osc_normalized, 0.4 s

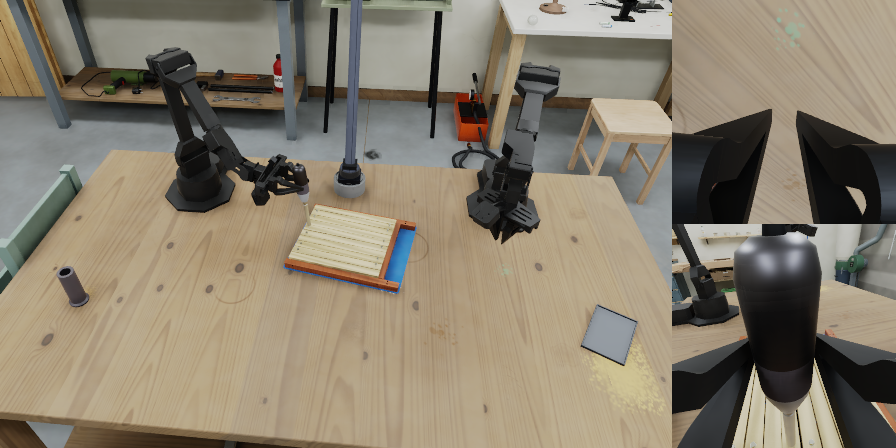R 223 -112 177, 24 96 -13, 97 -25 0, 36. L 359 392 151, 2 0 -100, 72 69 1, 17. Camera 1300 84 1005, -74 -7 -66, -10 100 0

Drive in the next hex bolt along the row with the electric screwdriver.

[0.029, 0.069, -0.002, -0.107, 0.040, -0.007, 0.04, 0.000, 0.000, 0.000, 0.000, 0.000, 0.000, 0.50]
